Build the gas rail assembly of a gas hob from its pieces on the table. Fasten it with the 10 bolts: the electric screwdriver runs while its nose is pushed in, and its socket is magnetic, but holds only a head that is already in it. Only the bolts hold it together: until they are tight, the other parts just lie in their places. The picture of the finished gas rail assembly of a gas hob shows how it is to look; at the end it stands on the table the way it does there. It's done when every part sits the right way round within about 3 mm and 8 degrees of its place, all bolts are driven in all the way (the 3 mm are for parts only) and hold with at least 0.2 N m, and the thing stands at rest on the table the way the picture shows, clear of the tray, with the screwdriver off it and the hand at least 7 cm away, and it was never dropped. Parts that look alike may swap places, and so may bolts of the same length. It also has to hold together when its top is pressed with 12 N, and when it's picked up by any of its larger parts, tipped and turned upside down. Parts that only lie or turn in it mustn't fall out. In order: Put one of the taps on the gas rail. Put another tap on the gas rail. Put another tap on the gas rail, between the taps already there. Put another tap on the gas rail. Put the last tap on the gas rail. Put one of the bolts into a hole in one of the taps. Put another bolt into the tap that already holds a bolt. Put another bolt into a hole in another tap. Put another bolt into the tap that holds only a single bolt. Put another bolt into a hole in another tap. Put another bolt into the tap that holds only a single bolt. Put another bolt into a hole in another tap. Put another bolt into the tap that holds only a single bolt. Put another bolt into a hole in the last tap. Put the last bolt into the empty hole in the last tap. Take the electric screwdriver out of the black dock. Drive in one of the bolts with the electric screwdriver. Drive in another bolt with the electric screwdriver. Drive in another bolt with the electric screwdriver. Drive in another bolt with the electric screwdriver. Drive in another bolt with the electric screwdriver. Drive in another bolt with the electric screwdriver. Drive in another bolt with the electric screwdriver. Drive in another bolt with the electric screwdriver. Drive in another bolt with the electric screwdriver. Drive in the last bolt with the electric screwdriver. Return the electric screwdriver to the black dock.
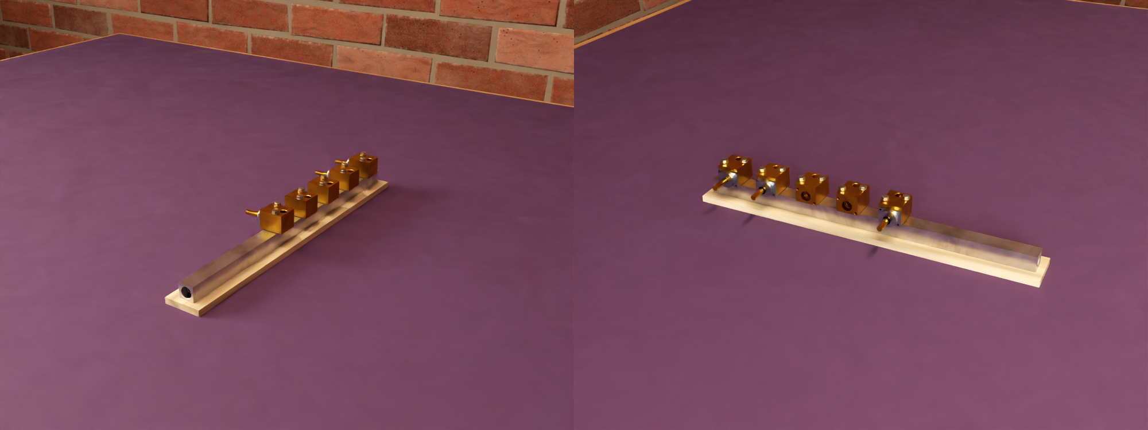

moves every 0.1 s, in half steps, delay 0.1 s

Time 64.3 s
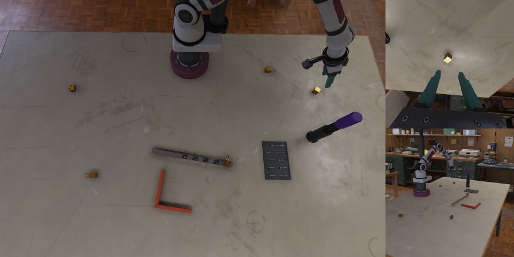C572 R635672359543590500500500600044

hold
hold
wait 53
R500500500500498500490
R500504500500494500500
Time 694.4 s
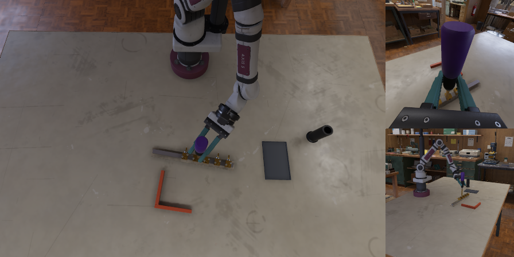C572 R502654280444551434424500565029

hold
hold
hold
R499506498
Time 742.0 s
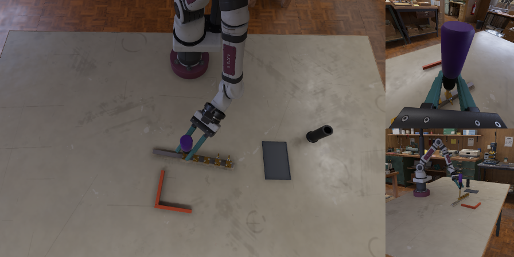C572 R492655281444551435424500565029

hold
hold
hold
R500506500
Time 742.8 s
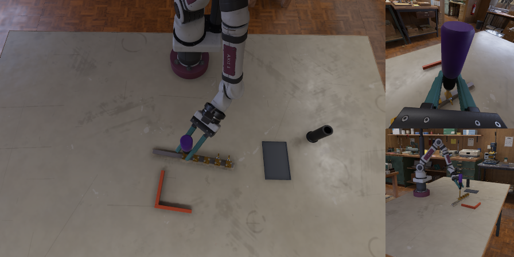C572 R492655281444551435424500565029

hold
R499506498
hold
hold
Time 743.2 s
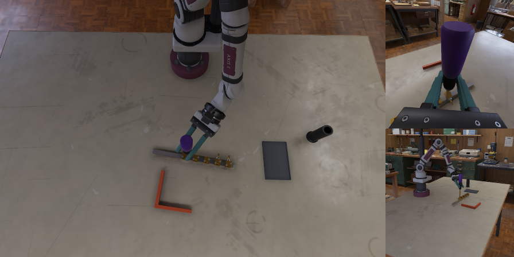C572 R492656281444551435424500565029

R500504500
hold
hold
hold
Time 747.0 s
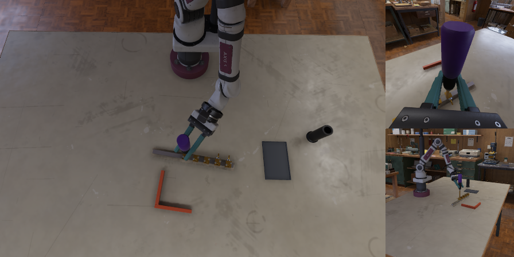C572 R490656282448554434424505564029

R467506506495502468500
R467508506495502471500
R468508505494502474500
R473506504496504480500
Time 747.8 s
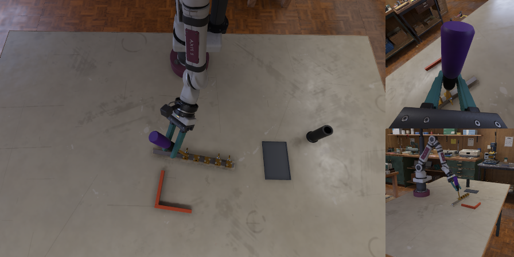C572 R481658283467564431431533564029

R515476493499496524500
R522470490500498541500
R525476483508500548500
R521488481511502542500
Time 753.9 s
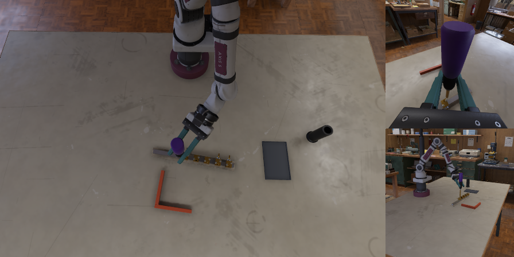C572 R486652278444551435424500565029

R513502510
hold
R503502500
hold
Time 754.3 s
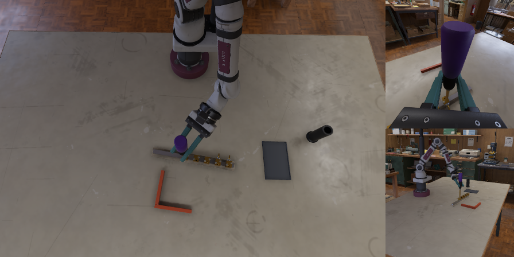C572 R488652280444551435424500565029

hold
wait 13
R498500501
R498502501
R500504500
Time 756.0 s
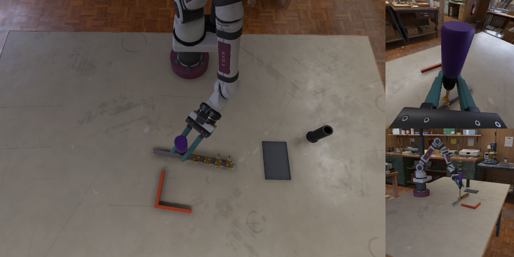C572 R488653280444551435424500565029

hold
R500502500
R500504500
R500506500
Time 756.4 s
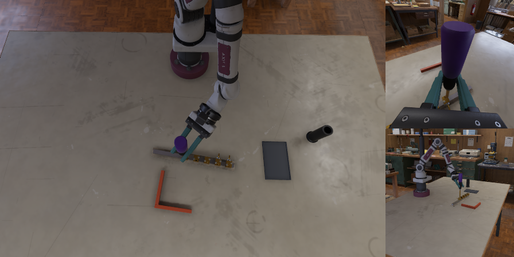C572 R488654280444551435424500565029

R500508500
R500508500
hold
hold
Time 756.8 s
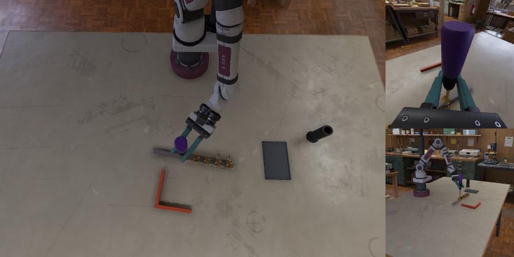C572 R488654280444551435424500565029

R497506500
hold
hold
R498504501
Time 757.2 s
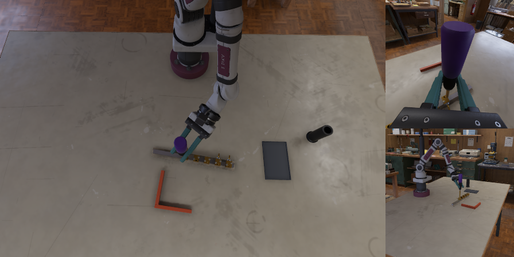C572 R488655280444551435424500565029

hold
hold
hold
R500500500
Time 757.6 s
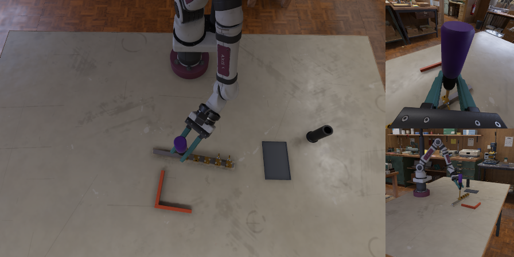C572 R488655280444551435424500565029

R500496500
hold
R500500500
hold
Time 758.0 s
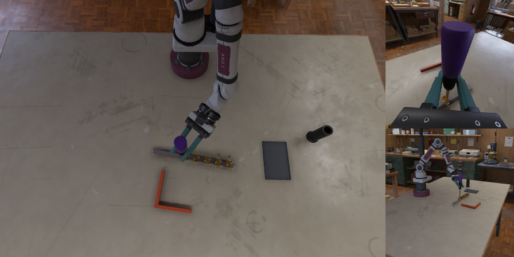C572 R488654280444551435424500565029

hold
hold
hold
hold
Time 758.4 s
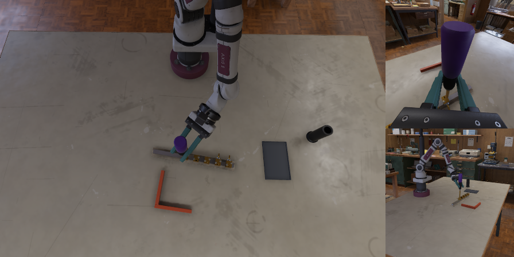C572 R488654280444551435424500565029

hold
hold
hold
hold
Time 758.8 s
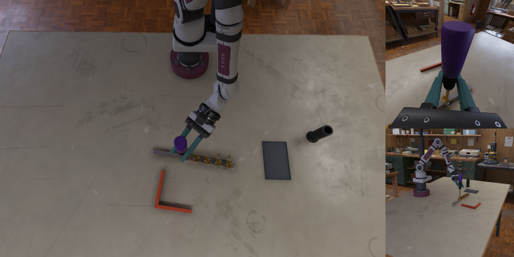C572 R488654280444551435424500565029

hold
hold
hold
hold
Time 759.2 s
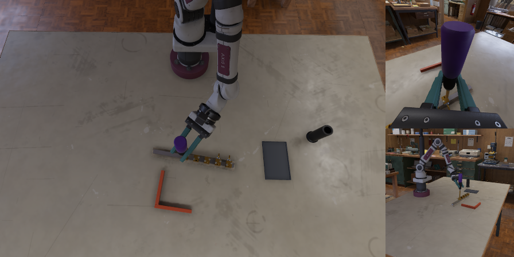C572 R488654280444551435424500565029

hold
R500504500
R499506498
R499508498
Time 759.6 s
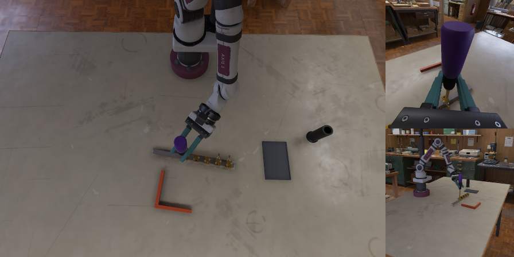C572 R488654280444551435424500565029

hold
R500506500
hold
hold
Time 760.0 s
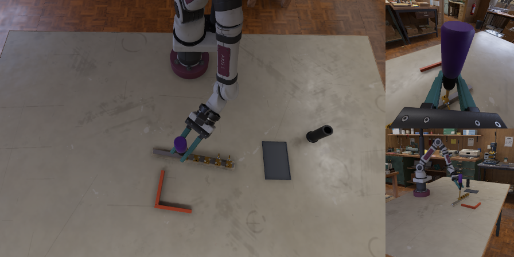C572 R488655280444551435424500565029

hold
hold
hold
hold
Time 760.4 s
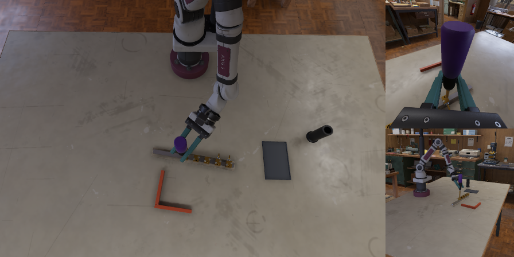C572 R488655280444551435424500565029

hold
R500506500
hold
hold
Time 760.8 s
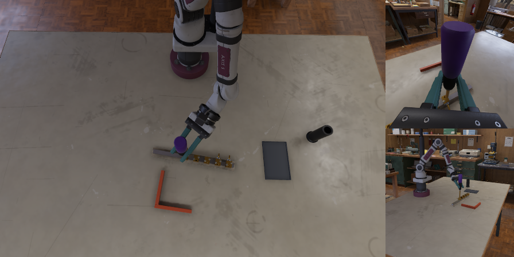C572 R488655280444551435424500565029

hold
hold
hold
hold
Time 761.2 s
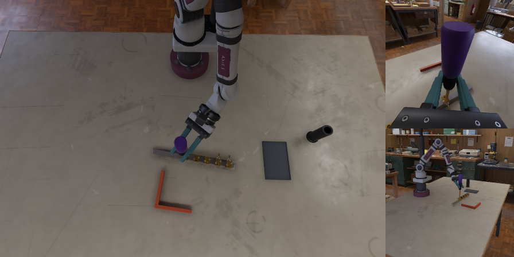C572 R488655280444551435424500565029

hold
hold
R499506498
hold
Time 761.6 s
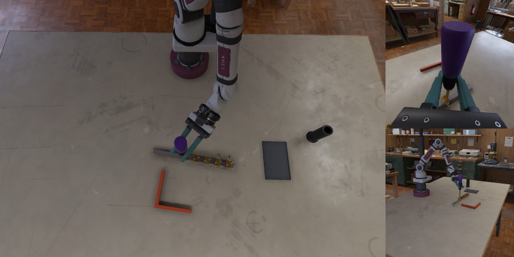C572 R488655280444551435424500565029

hold
R500504500
hold
hold
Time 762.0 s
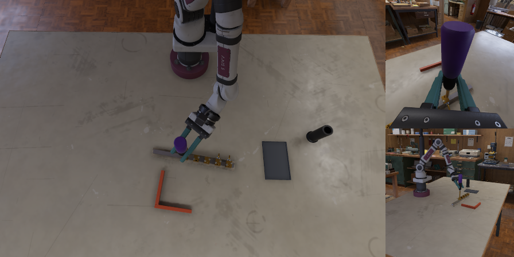C572 R488655280444551435424500565029

hold
hold
hold
hold
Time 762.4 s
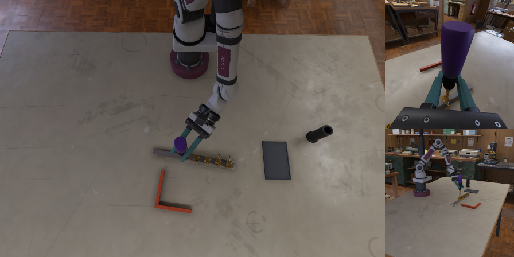C572 R488656280444551435424500565029

R500506500
hold
hold
R499504498
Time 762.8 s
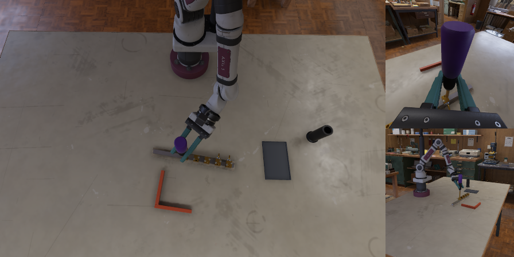C572 R488656280444551435424500565029

hold
hold
hold
hold
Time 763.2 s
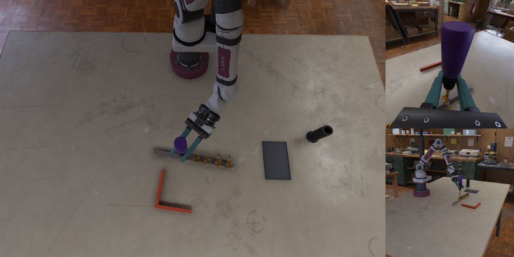C572 R488656280444551435424500565029

R500506500
hold
hold
hold
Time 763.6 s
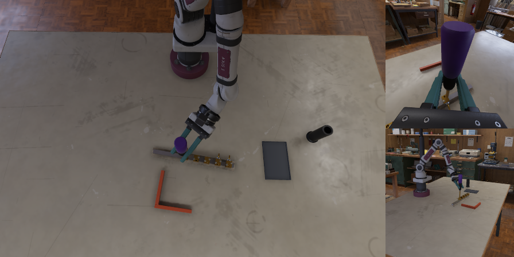C572 R488656280444551435424500565029

hold
hold
hold
hold
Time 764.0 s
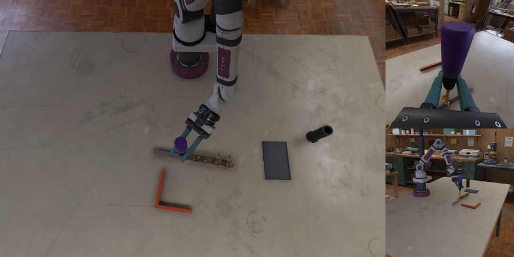C572 R488656280444551435424500565029

hold
hold
hold
R498506501
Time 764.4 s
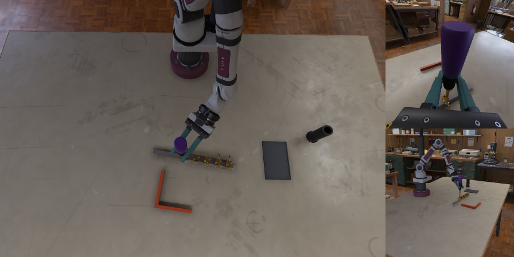C572 R488656280444551435424500565029

hold
hold
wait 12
R500502500501500502500
R504496499501500504500
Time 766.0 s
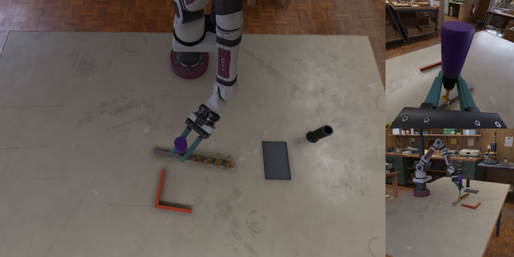C572 R488656280444551435424500565029

R509492498503500510500
R521494494505498522500
R529498492505498529500
R535498492505500532500
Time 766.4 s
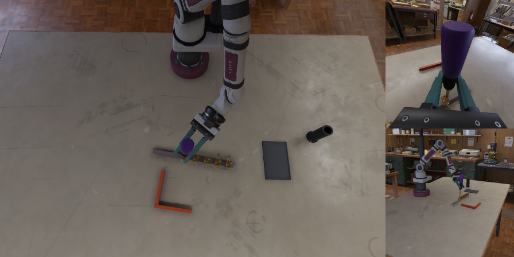C572 R491655279438546436425489565029

R536500494504498530500
R533502496506498526500
R527502496505498522500
R515500496
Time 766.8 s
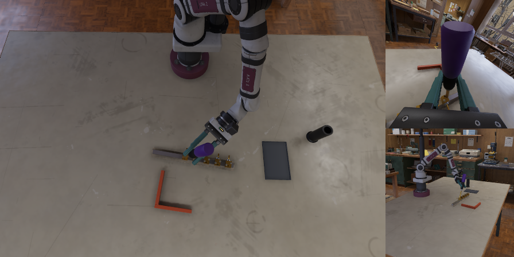C572 R498655278429533438430469564029

R506496498
R500494500
R500486500
R503468500
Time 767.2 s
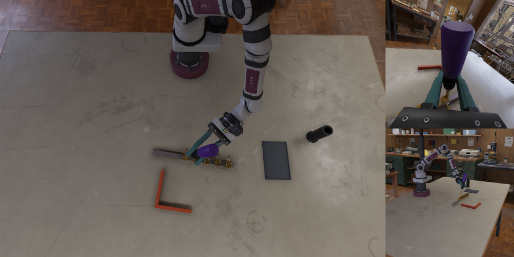C572 R499654278428531437430466563029

R510450502500498500500
R525436506502492499500
R546430509502486496500
R564442513502480493500
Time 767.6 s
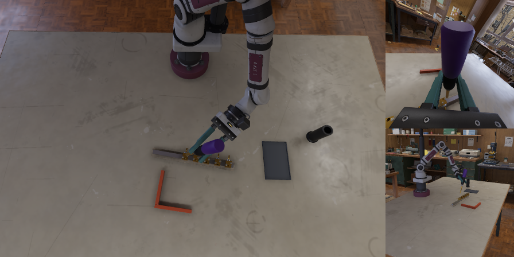C572 R503643279431532435427467560029

R578458514504476492500
R586472518504474492500
R591480517504474492500
R592490516504474492500
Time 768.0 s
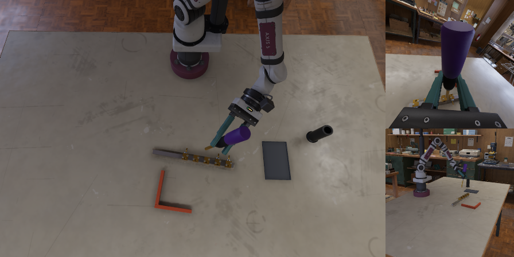C572 R520635282446537425416470545029

R592494516502474490500
R593496517504472489500
R593498517505472491500
R593498517505472491500
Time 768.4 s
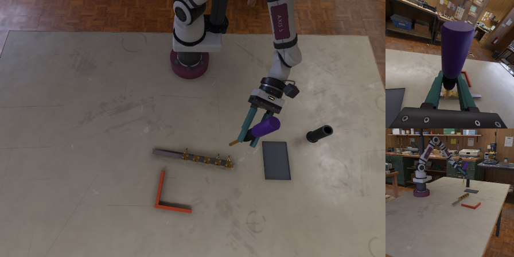C572 R540634286464542417407474528029

R593496517505472491500
R593496517504472489500
R594498514502472490500
R594498514504472492500
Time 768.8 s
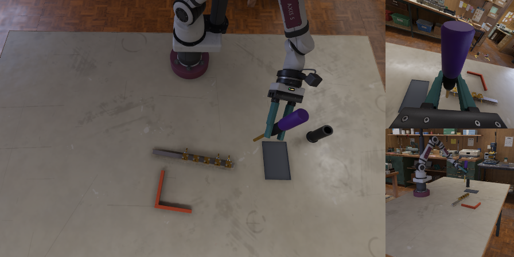C572 R559633289483546413402480508029

R595498516505472491500
R595498516504472489500
R593500517504472489500
R592500518505472491500
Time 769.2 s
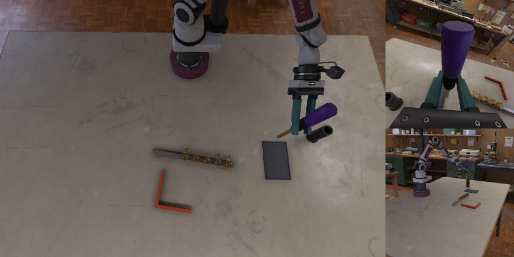C572 R579633292503549413402486489029

R593498517505472491500
R592498516502470490500
R591498517502470490500
R591498517505472491500
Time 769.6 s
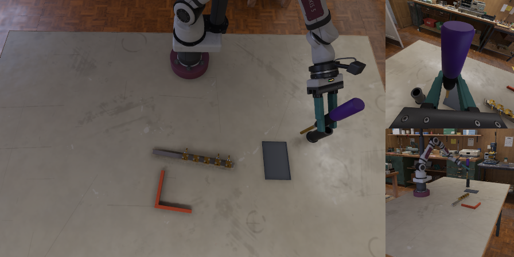C572 R599633295524551417405493468029

R591500517505474491500
R591502517502478490500
R582508516502484493500
R561518512500490497500
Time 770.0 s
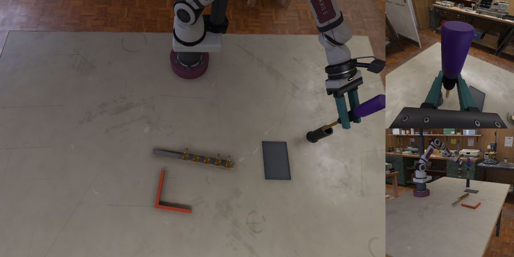C572 R618634299539552424411499453029

R538524508
R518520503500498497500
R507512502
hold
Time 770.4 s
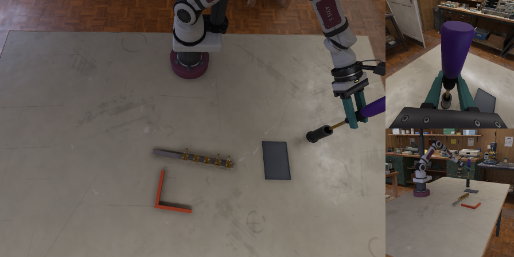C572 R625638300542551425413500451029

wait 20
R500500500
R499508498
R499516498
R499532498
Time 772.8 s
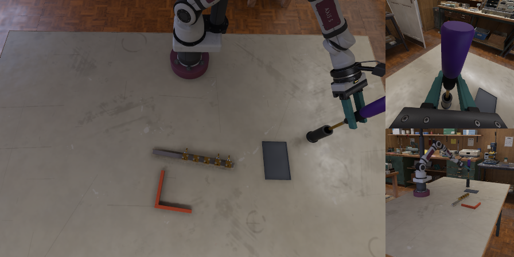C572 R625639300543551425413500451029

R500546500
R500552500
R500556500
R500556500
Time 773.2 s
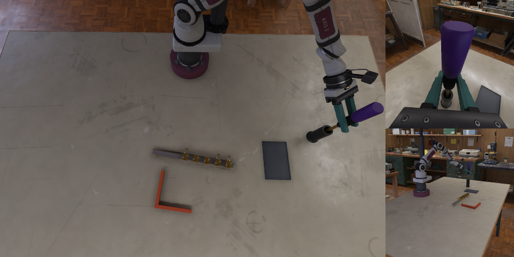C572 R625648300543551425413500451029

R500550500
R500540500
R498532501
R500524503
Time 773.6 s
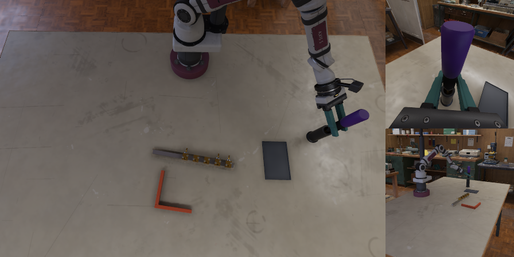C572 R625659299543551425413500451029

R500516503
R500510500
R500508500
hold
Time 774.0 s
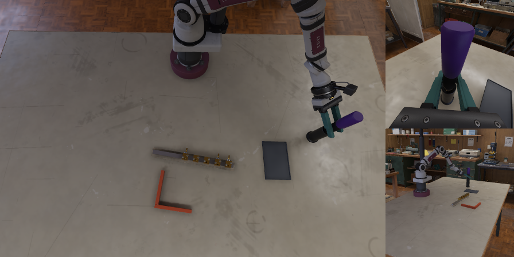C572 R625663300543551425413500451029

hold
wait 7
R502502499500500500521
R500500500
R498500504
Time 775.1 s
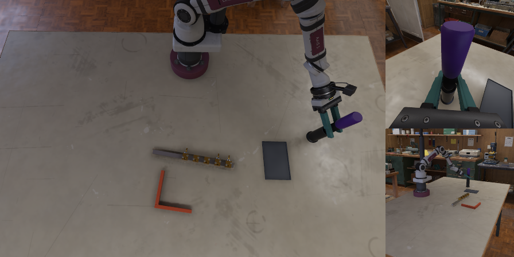C572 R625664300543551425413500451029

R493500511
R486498524
R477498539
R474494547
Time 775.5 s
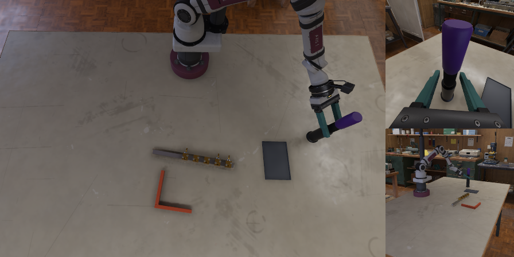C572 R623664303543551426413500450050

R472490551
R472490545
R476490537
R483492527
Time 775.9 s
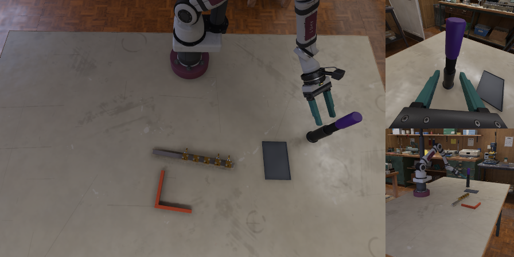C572 R618662313543551426413501450050

R491494518
R495496509
hold
hold
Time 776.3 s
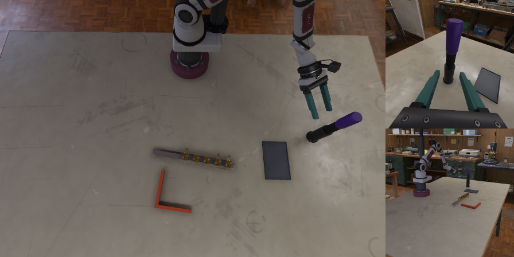C572 R615660317543551425413501451050

hold
hold
hold
hold
